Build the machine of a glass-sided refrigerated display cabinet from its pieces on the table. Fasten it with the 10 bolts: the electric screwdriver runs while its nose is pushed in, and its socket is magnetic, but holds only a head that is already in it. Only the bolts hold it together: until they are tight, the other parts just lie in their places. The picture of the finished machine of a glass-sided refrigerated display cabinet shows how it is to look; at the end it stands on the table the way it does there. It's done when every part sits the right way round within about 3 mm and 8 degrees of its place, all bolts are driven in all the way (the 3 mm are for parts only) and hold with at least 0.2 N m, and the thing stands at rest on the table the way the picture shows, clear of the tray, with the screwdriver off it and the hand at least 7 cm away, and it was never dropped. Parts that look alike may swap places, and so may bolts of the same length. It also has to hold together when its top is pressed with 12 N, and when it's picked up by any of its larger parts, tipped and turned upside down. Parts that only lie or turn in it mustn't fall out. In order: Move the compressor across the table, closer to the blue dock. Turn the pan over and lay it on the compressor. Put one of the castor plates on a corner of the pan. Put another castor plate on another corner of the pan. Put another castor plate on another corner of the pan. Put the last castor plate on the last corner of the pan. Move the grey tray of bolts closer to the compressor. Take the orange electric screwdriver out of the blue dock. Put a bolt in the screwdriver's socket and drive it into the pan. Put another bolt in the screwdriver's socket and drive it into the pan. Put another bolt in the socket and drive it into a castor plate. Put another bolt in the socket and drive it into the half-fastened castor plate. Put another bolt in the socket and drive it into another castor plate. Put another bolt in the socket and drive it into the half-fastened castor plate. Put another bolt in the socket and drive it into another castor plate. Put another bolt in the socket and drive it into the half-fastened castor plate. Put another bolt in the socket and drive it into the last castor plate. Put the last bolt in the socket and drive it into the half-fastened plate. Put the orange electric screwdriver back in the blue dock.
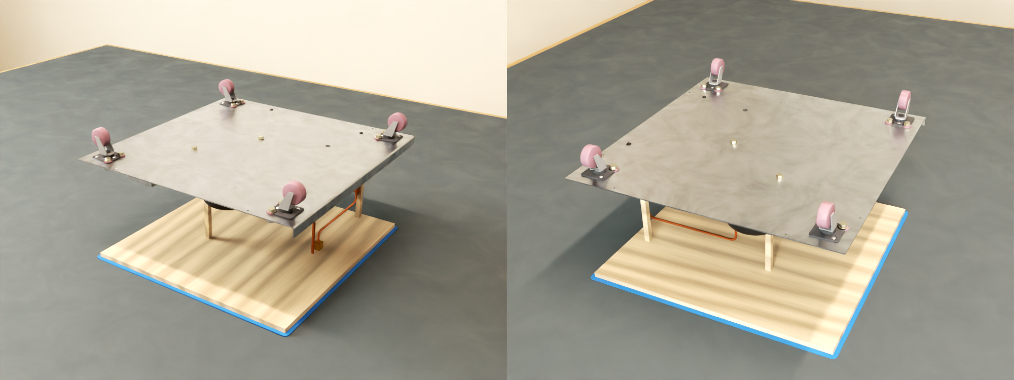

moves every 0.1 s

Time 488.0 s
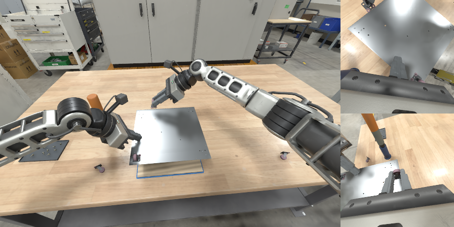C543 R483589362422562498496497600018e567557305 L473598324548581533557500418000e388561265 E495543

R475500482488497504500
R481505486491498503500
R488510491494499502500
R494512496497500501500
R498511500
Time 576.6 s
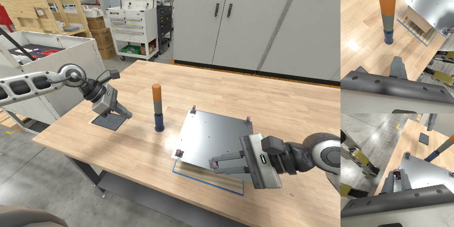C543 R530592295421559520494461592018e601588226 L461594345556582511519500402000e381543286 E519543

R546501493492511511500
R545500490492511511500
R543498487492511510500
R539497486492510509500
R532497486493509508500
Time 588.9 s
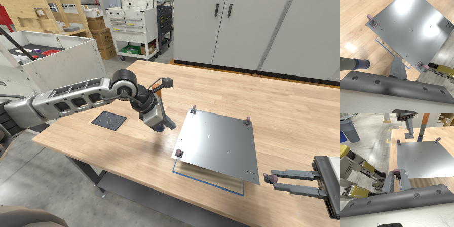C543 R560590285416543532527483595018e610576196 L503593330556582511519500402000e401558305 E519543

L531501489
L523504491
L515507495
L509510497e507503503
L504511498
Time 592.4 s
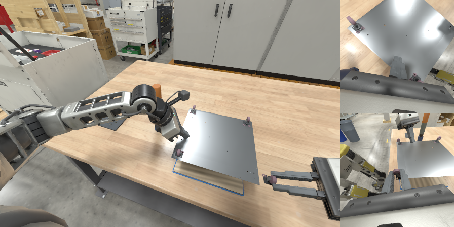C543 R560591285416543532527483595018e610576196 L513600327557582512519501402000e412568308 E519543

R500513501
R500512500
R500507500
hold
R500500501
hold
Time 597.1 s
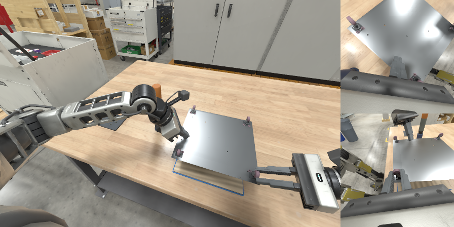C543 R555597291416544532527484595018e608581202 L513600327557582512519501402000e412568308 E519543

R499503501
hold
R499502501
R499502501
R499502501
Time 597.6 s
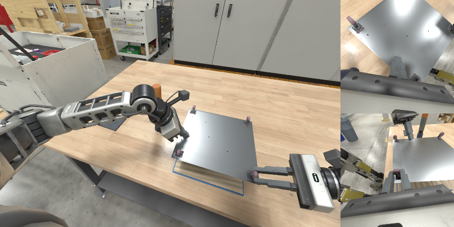C543 R555598291416544532527483595018e607582202 L513600327557582512519501402000e412568308 E519543

R499502500
R499502501
R500500500
hold
hold
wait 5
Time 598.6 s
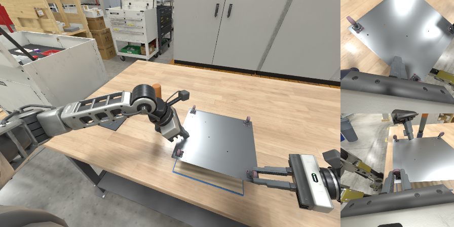C543 R554598291416544532528483595018e607582202 L513600327557582512519501402000e412568308 E519543

R500501500
hold
R500502500
hold
R500501500
hold
R500501499
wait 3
R501501500
hold
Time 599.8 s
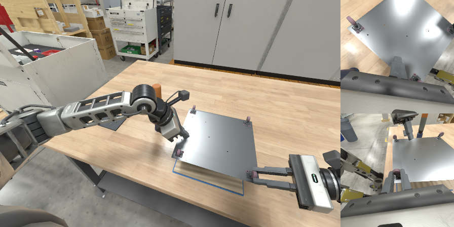C543 R555598291416544532528483595018e607582202 L513600327557581512519501402000e412568308 E519543

R500501500
hold
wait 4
Re506492501
hold
hold
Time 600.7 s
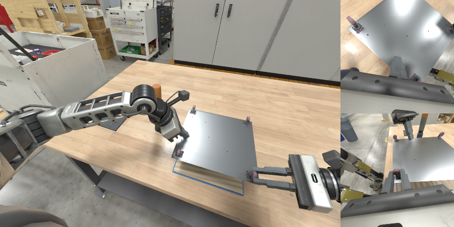C543 R554598291416544532528483595018e608580202 L513601327557582512519501402000e412568308 E519543

hold
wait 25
R500501500499500499515
R500501500499500499504
R500500501500500500500
hold
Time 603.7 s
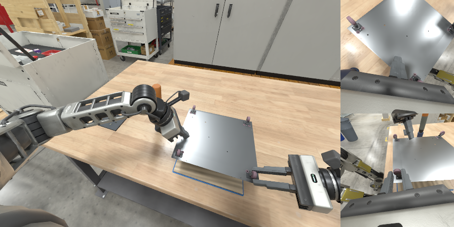C543 R554599291416545532527484595022e609580202 L513601327557582512519501402000e412568308 E519543

R501500501500500500507
hold
R500500500
hold
R500500500500500500509
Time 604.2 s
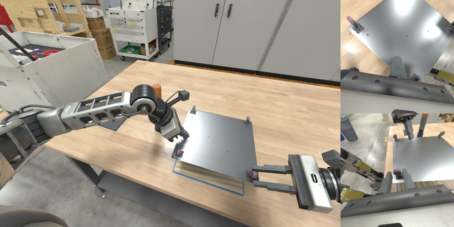C543 R554598291416545532527484595029e609580202 L513601327557582512519501402000e412568308 E519543

R503498499
R507495498500500500515
R511491497
R512487496500500500508
R510486496
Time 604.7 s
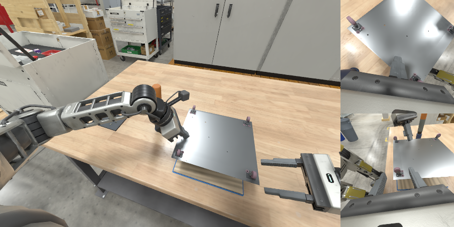C543 R559594289417545532528483595061e611577200 L513601327557582512519501402000e412568308 E519543

R508488498
R505493499
hold
hold
hold
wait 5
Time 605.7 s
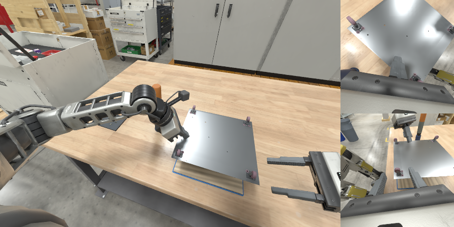C543 R561591288417545532527484595061e612575200 L513601327557582512519501402000e412568308 E519543

hold
hold
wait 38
E502500
E518500
E548500
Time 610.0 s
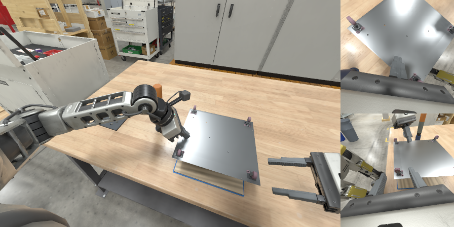C543 R561591288417545533528484595061e612575199 L514601327557582511519501402000e412568308 E520543

E581500
E604500
E608500
E592500
E559500
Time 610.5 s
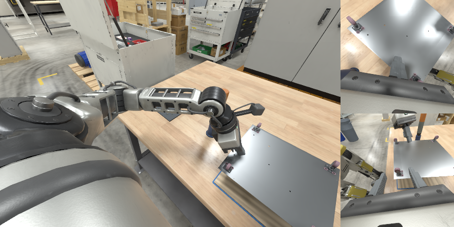C542 R588585257439545565566484573061e595569155 L562594312556582486474501403000e462561339 E548543

hold
hold
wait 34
L499504500
hold
L499505500
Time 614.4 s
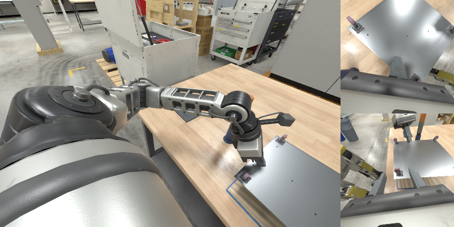C542 R586587243449545573576484563061e577571141 L568597302554581478461501408000e473564343 E554543

hold
hold
hold
hold
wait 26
L499504500
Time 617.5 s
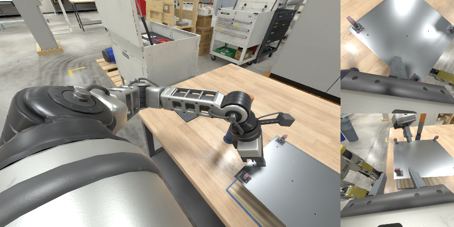C542 R586587243449545573576484563061e578571141 L568597302554581478461501408000e473564343 E554543

L499500500
L498493501500501502514
L496485507501502502507
L493479514502502502512
L487480524503504503500
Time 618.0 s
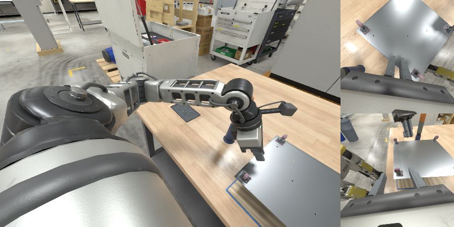C542 R586587243449545573576484563061e577571141 L565590306550584478458501409015e472560345 E554543

L482483534504506505513
L480485539504506506500
L479486540505506506511
L478489541505507507500
L477492542505507507511
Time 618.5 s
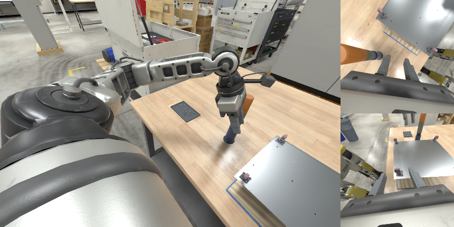C542 R586587243449545573576484563061e577571141 L553582328537591480447503415047e464550348 E554543

L477496542505507506500
L478500542506507506511
L478504542506507507500
L478507542505507507511
L478510542505506506500
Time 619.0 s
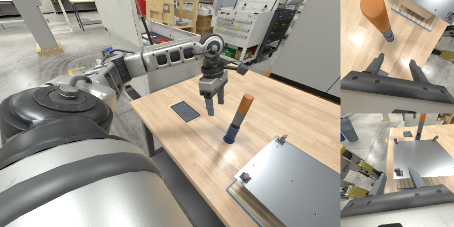C542 R586587243449545573576484563061e577571141 L540584351524596485436504424069e458546349 E554543

L478513540506506506510
L478517539506506506500
L479520539505506506510
L480522539505506506500
L480524538505506506509
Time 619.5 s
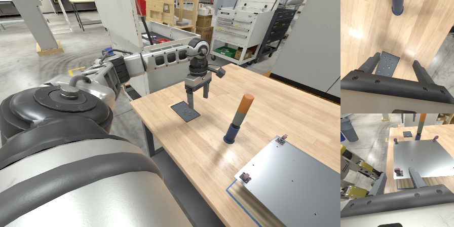C542 R586587243449545573576484563061e577571141 L530593371513599491428503431089e456546348 E554543

L481526536505506506500
L483528534505506505500
L484528533505505505500
L484528531504505505500
L487527523503504503500
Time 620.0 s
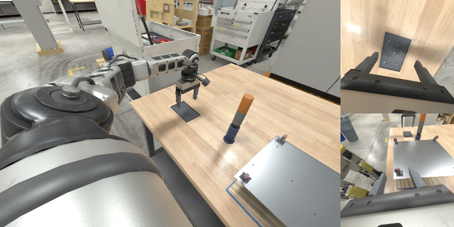C542 R586587243449545573576484563061e577571141 L519609390501600498420500440098e460549348 E554543

L492526515503503502512
L496521508
L499515503
L500508501
hold
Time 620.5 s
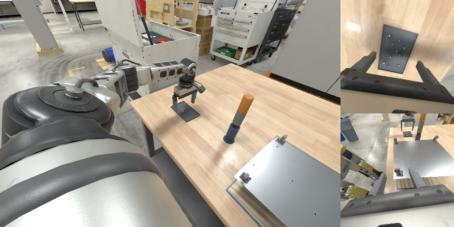C542 R586587243449545573576484563061e577571141 L517618394500600501419500442110e463552348 E554543

hold
hold
L500500500
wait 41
L500501500
L502505501
L503509502500501501500
L504512502500502501500
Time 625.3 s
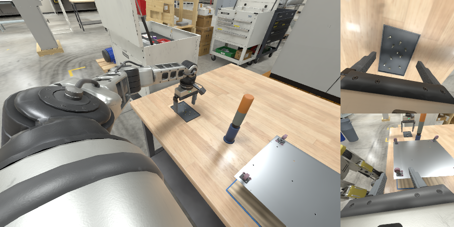C542 R586587243449545573576484563061e577571141 L518620394500600500418500442110e464553347 E554543

L503513502
L501512501
L500510501
hold
L500502500
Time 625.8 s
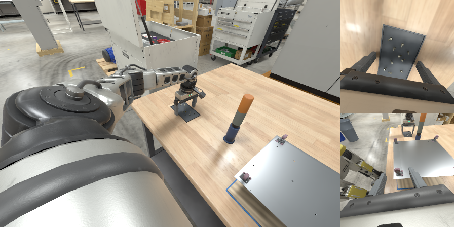C542 R586587243449545573576484563061e577571141 L519625395499600501418500443110e467555347 E554543

hold
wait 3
L500502500
L500503500
L500504500
L500504500
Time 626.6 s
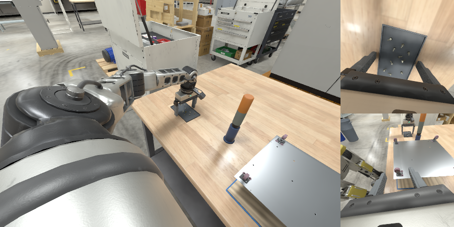C542 R586587243449545573576484563061e577571141 L519627395499600501418500443109e468555347 E554543

L500504500
L500500500
hold
hold
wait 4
L500500500500500500488
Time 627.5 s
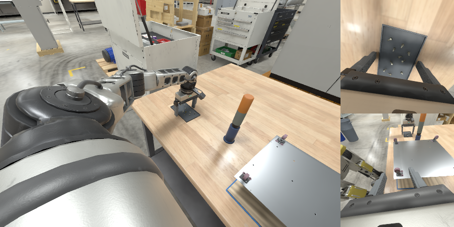C542 R586587243449545573576484563061e577571141 L519627395499600501418500443110e468555347 E554543

hold
hold
L500499500
L500499500500500500490
hold
hold
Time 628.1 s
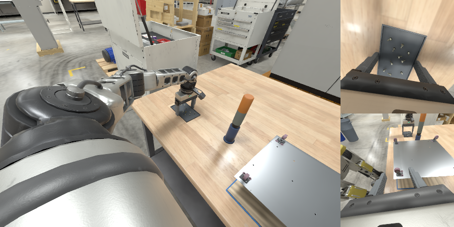C542 R586587243449545573576484563061e577571141 L519627394499600501418500443095e468555347 E554543

hold
hold
L500500500500500500490
hold
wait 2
L500498500
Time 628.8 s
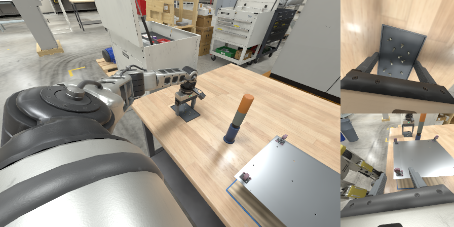C542 R586587243449545573576484563061e577571141 L519627395499600501418500443095e468555347 E554543

L500493500
L500486500
L501479501
L501475500
L501478500
